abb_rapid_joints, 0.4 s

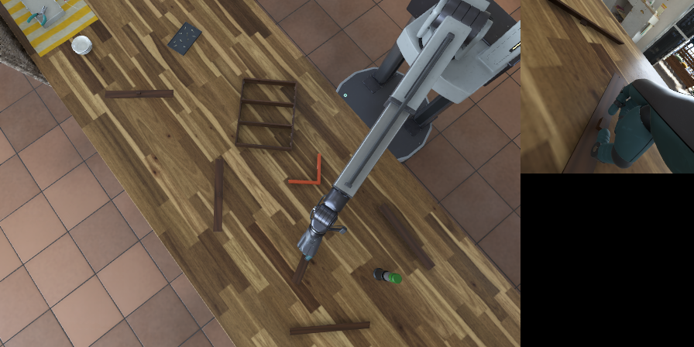R joints -17 77 320 10 -41 -16, 885 294 18, 0 0 -100, 89 46 0, 10, tips 17 27 104, 18 68 105, 7 36 87, -8 31 78, -18 32 70. Torso joints 663. Base. Camera 1022 181 1434, -11 -17 -98, -79 62 -2
MoveAbsJ [-17.1,76.6,320.3,9.7,-40.6,-15.9], vmax, fine, tool0;
g_MoveTo 10.4;
Set_thumb [17.5,27.0,103.9];
Set_index [17.7,68.4,105.1];
Set_middle [6.5,36.5,86.6];
Set_ring [-8.5,31.2,78.2];
Set_little [-18.0,32.1,70.3];
Set_torso [663.3];
Set_base [0.0,0.0,0.0];

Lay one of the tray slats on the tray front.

MoveAbsJ [-17.0,75.5,322.3,10.3,-39.1,-16.4], vmax, fine, tool0;
g_MoveTo 10.6;
Set_thumb [17.1,26.8,104.5];
Set_index [17.2,68.7,105.4];
Set_middle [5.7,35.9,87.3];
Set_ring [-8.4,31.1,77.9];
Set_little [-17.3,31.8,70.2];
